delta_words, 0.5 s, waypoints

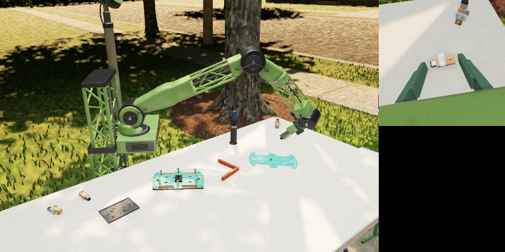R 570 840 1728, -28 69 67, 82 -19 54, 71. Base. Camera 1641, -1 41 91, 100 2 0

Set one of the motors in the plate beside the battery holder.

R left 6 down 16 away 14 tipaway 0 B500500500
